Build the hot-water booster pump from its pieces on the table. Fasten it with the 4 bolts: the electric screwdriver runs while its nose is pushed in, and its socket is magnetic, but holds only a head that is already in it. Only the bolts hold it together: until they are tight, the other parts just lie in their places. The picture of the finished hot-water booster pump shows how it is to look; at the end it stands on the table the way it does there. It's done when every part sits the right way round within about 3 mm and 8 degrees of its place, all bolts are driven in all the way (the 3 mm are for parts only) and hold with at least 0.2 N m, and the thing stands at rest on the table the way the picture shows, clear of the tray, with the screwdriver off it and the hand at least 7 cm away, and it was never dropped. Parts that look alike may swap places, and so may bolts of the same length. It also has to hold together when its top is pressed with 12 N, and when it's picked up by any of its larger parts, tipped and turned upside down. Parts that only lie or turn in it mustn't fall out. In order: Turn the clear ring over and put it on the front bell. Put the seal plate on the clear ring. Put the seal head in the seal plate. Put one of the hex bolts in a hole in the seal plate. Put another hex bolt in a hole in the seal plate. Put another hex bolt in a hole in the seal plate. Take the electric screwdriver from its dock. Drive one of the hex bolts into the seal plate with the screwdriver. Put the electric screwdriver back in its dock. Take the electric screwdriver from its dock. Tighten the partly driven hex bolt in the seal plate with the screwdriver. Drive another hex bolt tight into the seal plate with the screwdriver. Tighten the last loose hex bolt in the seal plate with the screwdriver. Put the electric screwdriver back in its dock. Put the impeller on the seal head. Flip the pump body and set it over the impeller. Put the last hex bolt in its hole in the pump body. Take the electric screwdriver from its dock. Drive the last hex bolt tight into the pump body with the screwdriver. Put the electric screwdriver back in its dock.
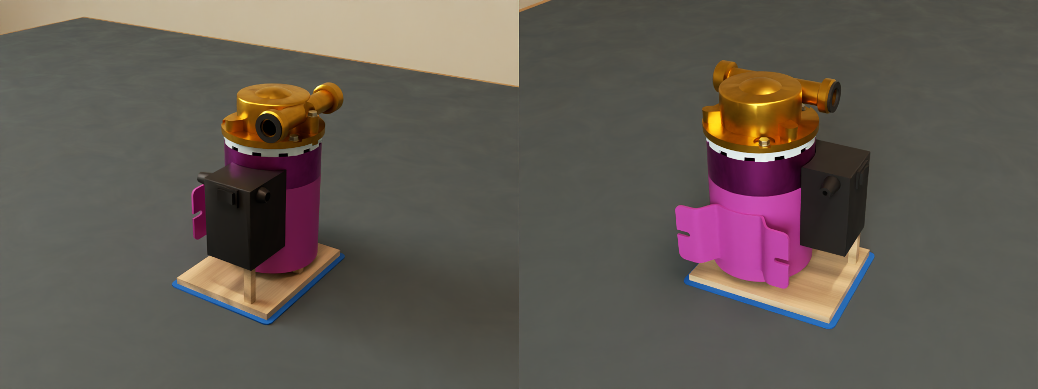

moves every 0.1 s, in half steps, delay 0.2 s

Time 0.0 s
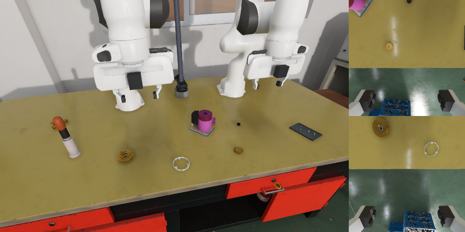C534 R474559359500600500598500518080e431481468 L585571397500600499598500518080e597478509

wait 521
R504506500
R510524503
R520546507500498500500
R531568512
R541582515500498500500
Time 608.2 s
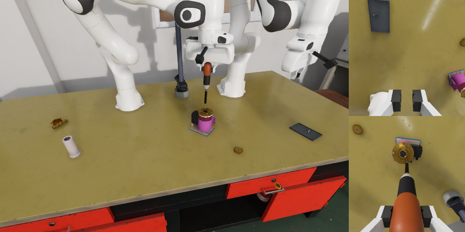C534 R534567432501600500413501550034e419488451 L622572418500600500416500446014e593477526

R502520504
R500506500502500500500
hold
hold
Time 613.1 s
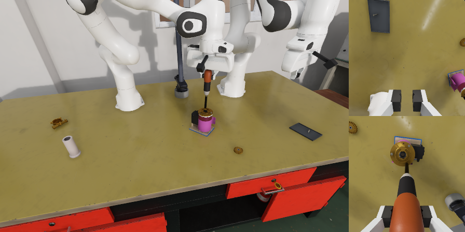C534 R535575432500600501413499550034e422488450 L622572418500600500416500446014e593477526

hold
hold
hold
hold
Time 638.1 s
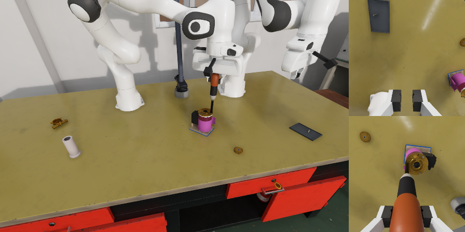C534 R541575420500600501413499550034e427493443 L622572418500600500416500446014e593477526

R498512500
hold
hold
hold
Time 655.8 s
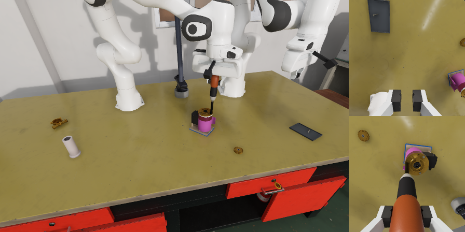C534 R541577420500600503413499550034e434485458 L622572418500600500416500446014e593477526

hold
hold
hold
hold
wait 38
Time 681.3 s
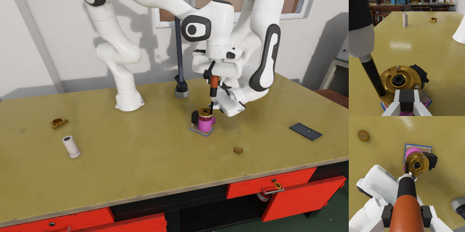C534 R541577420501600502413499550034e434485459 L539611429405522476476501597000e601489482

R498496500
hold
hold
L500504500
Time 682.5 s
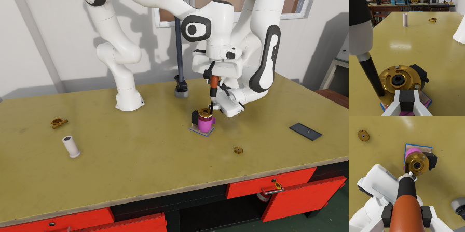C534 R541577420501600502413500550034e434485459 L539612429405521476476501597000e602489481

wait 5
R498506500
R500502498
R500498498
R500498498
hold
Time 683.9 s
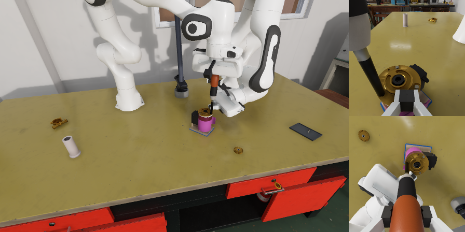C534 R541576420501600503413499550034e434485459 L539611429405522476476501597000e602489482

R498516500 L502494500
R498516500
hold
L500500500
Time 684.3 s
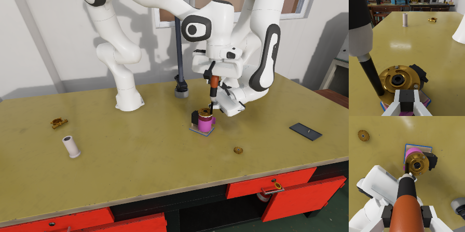C534 R541577420500600502413499549034e434485458 L540611429405522476476501597000e601488483

hold
hold
hold
hold
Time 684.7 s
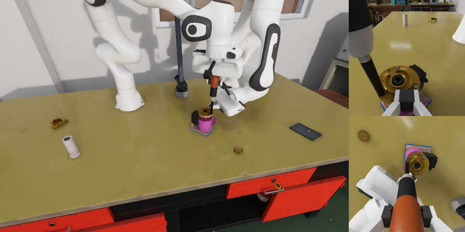C534 R541577420500600502413499550034e435485458 L540611429405522476476501597000e601488483

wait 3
L508498501
L522496505
L536492506
L545490509
L551490511
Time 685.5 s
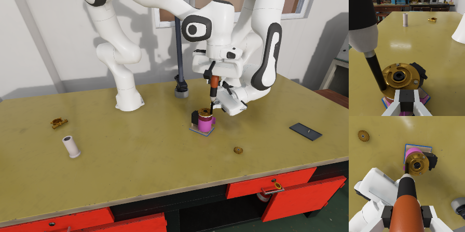C534 R541577420500600502413499550034e435485458 L544610430405522476476501597000e602487485

L551490513
L541490509
L527492508
L514496505
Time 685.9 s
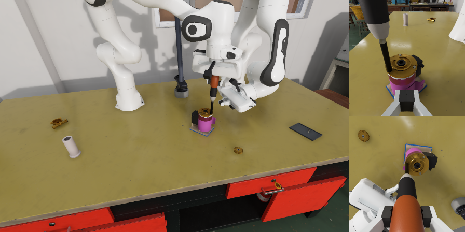C534 R541577420501600502413499550034e434485458 L554607433405522476475501597000e605485489

hold
hold
hold
hold
hold
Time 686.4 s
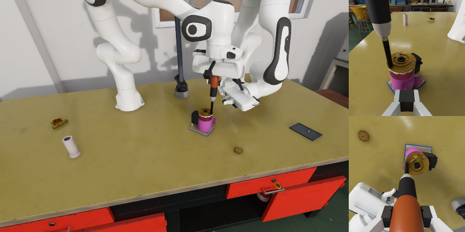C534 R541577420500600502413499550034e435485458 L556607433405522476476501597000e605485490

hold
hold
hold
hold
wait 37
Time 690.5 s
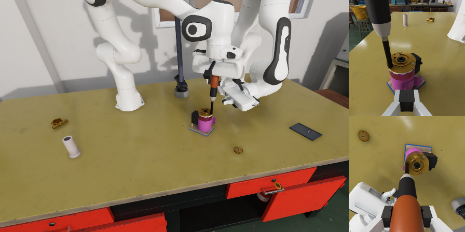C534 R541577420500600502413499550034e435485458 L556607433405522476476501597000e605485490

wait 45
R498506500
R498488500
R494468498
R483448485
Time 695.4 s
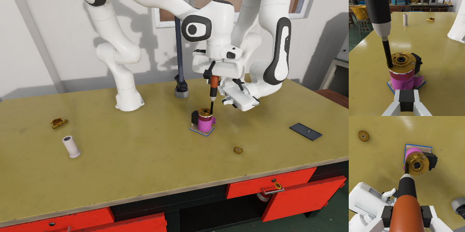C534 R541576420501600502413499550034e434485459 L556607433405522476476501597000e605485490

R470442470 L502502496502502498507
R447466451 L505506482503506490500
R426496439e462494505 L506510464505512482516
R414516438 L509516447504520472500
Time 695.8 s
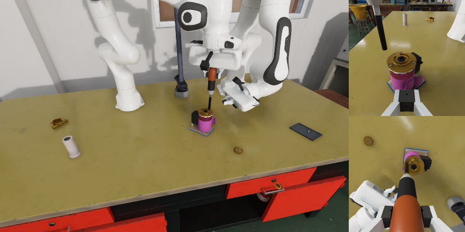C534 R534567414501600501413500549034e431481467 L557608432406525478478500597004e605485490

R410522444 L512520437505524462508
R406524448 L512518437505524456500
R402524446e439508486 L510516441503524454507
R400526450 L511514447501524454500
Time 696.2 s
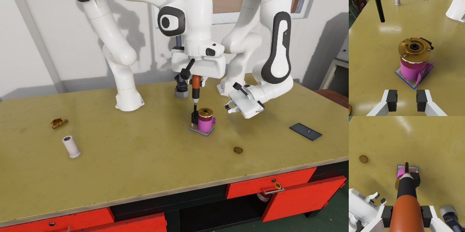C534 R514571401501600501413500549034e419482464 L559611419413549495494500600024e603487486

R401526456 L511512449497524454506
R403524460e444510500 L511512451495524452500
R406520466 L511512451493524452507
R402514474e441512514 L511512451489522453500
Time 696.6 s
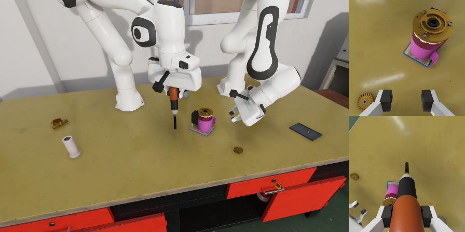C534 R493577392501600502413500550034e405484462 L561614408435575509513499599037e600489482

R395510481 L509514449487522453508
R393506485502500500500e432516529 L508514445485522453500
R391502487 L508520441483522455500
R391498493 L508536441481520455500
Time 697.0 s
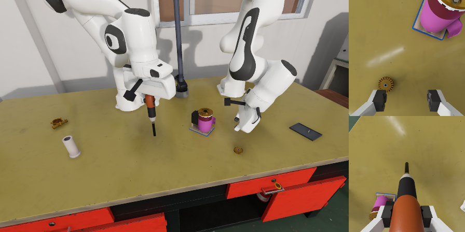C534 R470580387501600502413500549034e391487466 L564617396466593511530500595052e595492478

R394494499e439520548 L509554447483518457500
R394490501 L506562466486514467500
R394488499 L505558484489510479504
R394482499e456522555 L504546498493504488500
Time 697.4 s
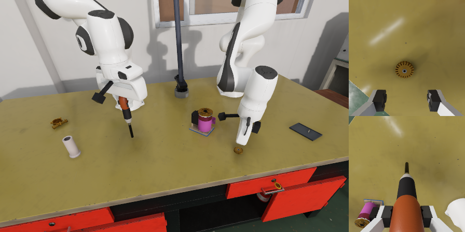C534 R447579386501600502413500549034e377492477 L565627385495600503542500591052e586499470

R394476501 L502534502
R394472501e468522556
R392472501 L500506502498500500497
R390472501502502500500e479520549
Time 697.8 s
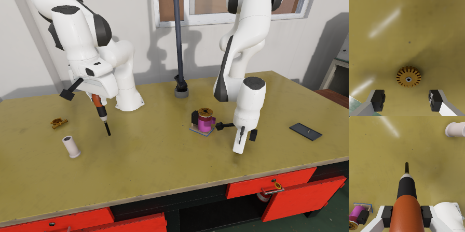C534 R424575386501600502413500549034e367498489 L565634385500600500544500590056e583503467

R390474501
R390478501e489516539
R392486499
R400500497
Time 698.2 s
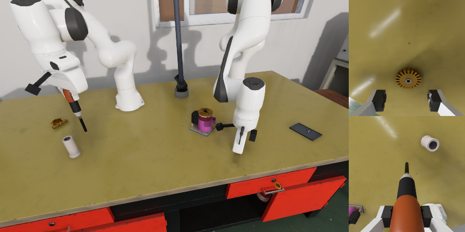C534 R400569387502600503413500550034e363502499 L565634385500600499544501590053e583503467

R416514496500500500500
R448528497e496504504
R482534499
R500520498
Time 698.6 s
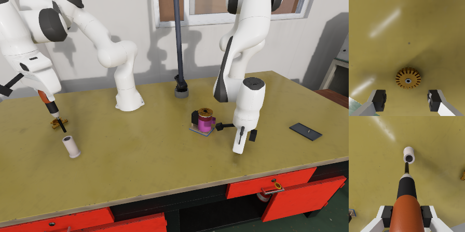C534 R382572386503600503413501550034e361505503 L565634385500600499544501590053e583503467

R502506500 L500500500
R502498500
hold
hold
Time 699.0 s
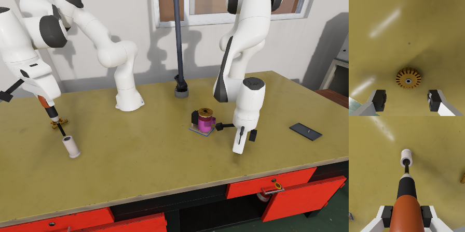C534 R382575386502600503413500550034e361505502 L565634385500600499544501590053e583503467

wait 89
R500500500
R500514500
R502530502
R504544504500500502500
R506550506
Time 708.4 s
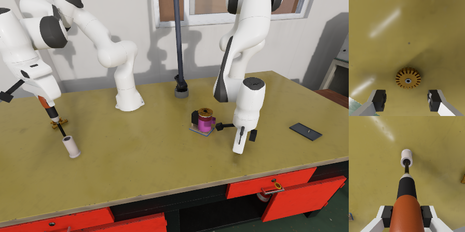C534 R382577386502600503413500550034e360505502 L565634385500600499544501590053e583503467

R504554504
R502552502
R504550500
R504550500
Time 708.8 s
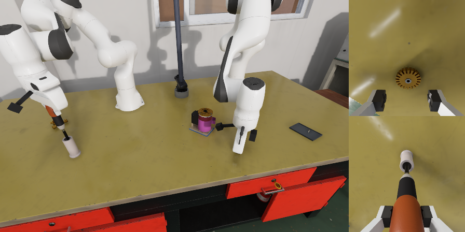C534 R383589387501600503413499550034e359507499 L565634385500600499544501590053e583503467

R502542500
R498530500
R498522502
R500518502
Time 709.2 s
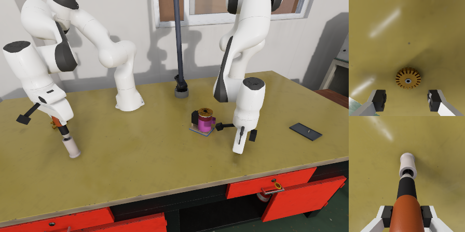C534 R383599387501600503413499550034e358508496 L565634385500600499544501590053e583503467

hold
R500520502
hold
hold
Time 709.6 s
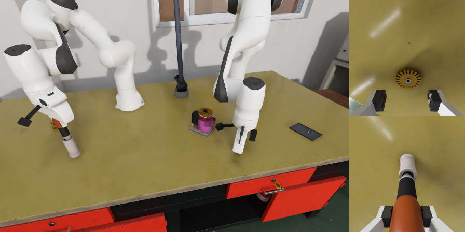C534 R383600387501600503413500550034e358508495 L565634385500600499544501590053e583503467

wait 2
R498512502
R498502502
R496490502
R496478500
R498470500
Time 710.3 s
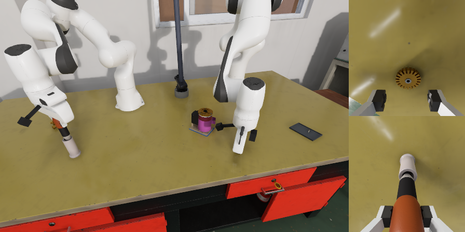C534 R383599387501600503413500550034e358508496 L565634385500600499544501590053e583503467

R500474500
R500484500
R500492500
hold
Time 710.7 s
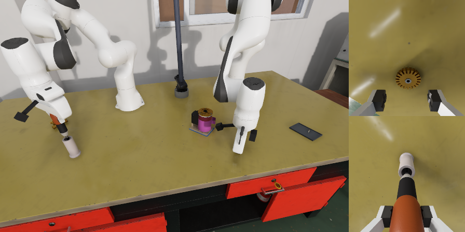C534 R383594387501600503413500550034e359507498 L565634385500600499544501590053e583503467

hold
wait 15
R500502498
R500512496
R500520496
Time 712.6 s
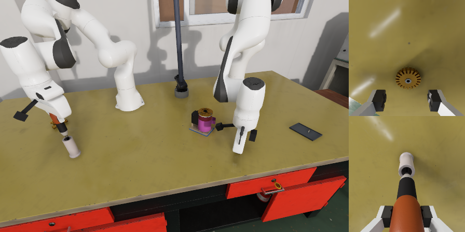C534 R383594387501600503413500550034e359507498 L565634385500600499544501590053e583503467

R500520498
R502516500
R500514500
R500514500
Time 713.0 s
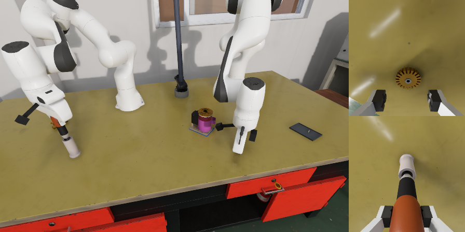C534 R383598387501600503413500550034e358508496 L565634385500600499544501590053e583503467

R500514500500500498500
R502510500
R502504500
hold
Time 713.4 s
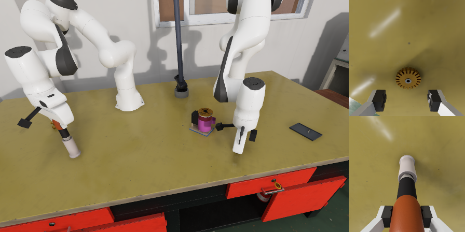C534 R382602387501600503413500550034e357508495 L565634385500600499544501590053e583503467

hold
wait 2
R502502498500500498518
hold
hold
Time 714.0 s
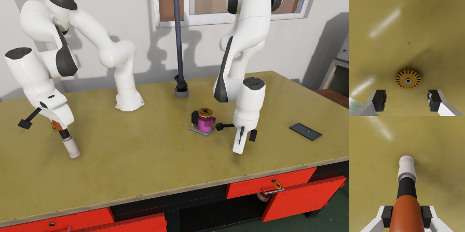C534 R382602387501600503413499550034e357508494 L565634385500600499544501590053e583503467

hold
hold
hold
hold
hold
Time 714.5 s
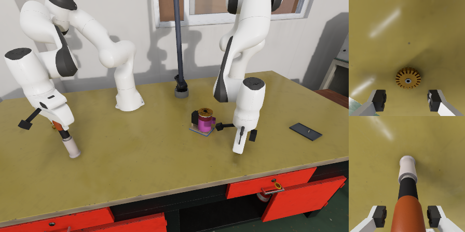C534 R383602386502600503413500550052e357509494 L565634385500600499544501590053e583503467

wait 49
L502514500
L502536502502502500500
L502546504
L502528502
L502508500
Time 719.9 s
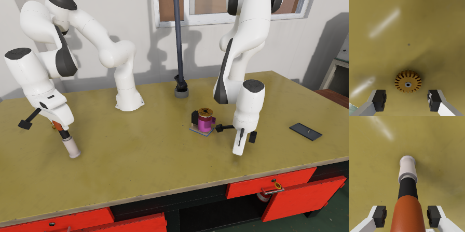C534 R383602386502600503413500550052e357509494 L566639385500600500545500589053e583507464

hold
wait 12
L500500500500500500494
hold
hold
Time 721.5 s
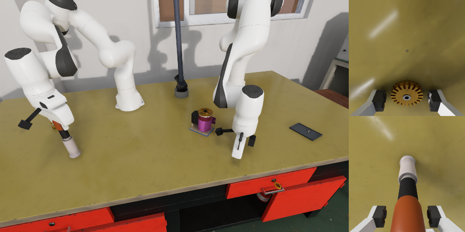C534 R383602386502600503413500550052e357509494 L566641385500600500545500589053e583507463

L500500500500500500494
hold
L500500500500500500494
hold
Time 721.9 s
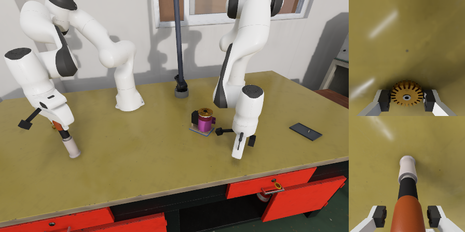C534 R383602386502600503413500550052e357509494 L566641385500600500545500589041e583507463

L500500500500500500494
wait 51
L500486502
L500466502
L494440504500506500500
L485424513500510500500
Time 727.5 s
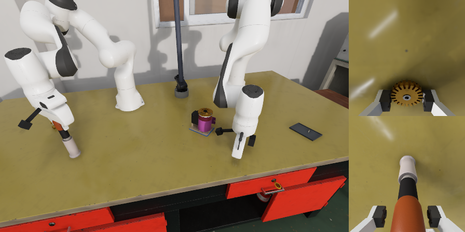C534 R383602386502600503413500550052e357509494 L566639385500600500545500589038e583505465

L474418530500516500500
L467422546502520500500
L460428559502524500500
L454432567502530500500
